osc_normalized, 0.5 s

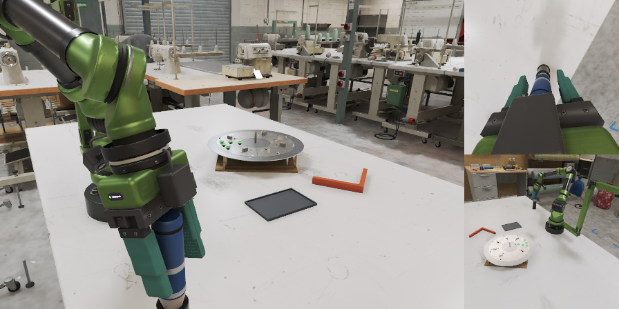R -54 -446 149, 15 -23 -96, -84 -54 0, 60. Camera -172 -743 401, 51 79 -35, 84 -54 1

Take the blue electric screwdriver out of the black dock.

[0.000, 0.000, 0.000, 0.004, 0.003, 0.000, 0.99]
